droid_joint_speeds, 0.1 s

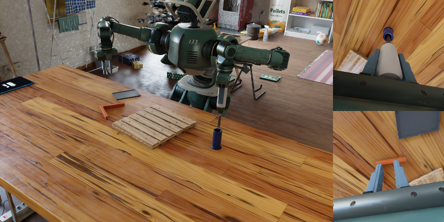R joints 116 69 -105 117 -77 94 -14, 386 -301 944, 0 1 -100, -88 47 1, 23. L joints 121 72 -103 100 -78 105 -41, 413 394 1000, 0 0 -100, 94 35 0, 37. Torso joints 295. Base. Camera 1589 964 1592, -72 -52 -45, -59 80 2

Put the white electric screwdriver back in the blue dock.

[0.00, 0.00, 0.00, 0.00, 0.00, 0.00, 0.00, 0.79, -0.10, 0.04, -0.03, 0.08, -0.05, -0.12, 0.02, 1.00, 0.000, 0.000, 0.000, 0.00]
